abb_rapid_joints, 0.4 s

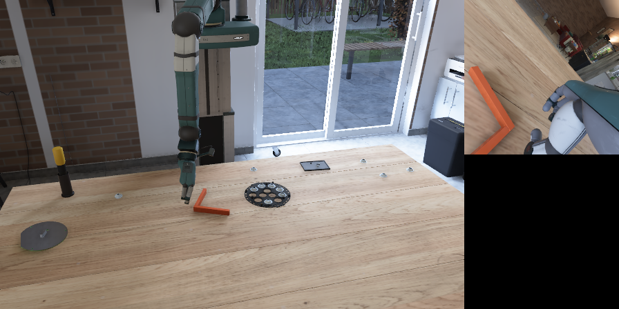R joints 21 95 82 -36 -12, 537 -173 60, -1 -13 -99, 98 -20 1, 23, tips 16 21 107, 17 73 108, 7 43 74. Torso joints 961. Base. Camera 1682 -269 803, -87 20 -45, 22 97 -1
MoveAbsJ [20.9,95.0,82.3,-36.0,-11.7], vmax, fine, tool0;
g_MoveTo 22.7;
Set_thumb [16.4,20.5,106.5];
Set_index [16.6,73.3,107.6];
Set_middle [6.6,43.2,73.8];
Set_torso [961.4];
Set_base [0.0,0.0,0.0];

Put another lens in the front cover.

MoveAbsJ [32.9,95.0,81.6,-34.9,-7.8], vmax, fine, tool0;
g_MoveTo 22.9;
Set_thumb [16.4,20.4,106.5];
Set_index [16.6,73.3,107.5];
Set_middle [6.6,43.6,73.5];
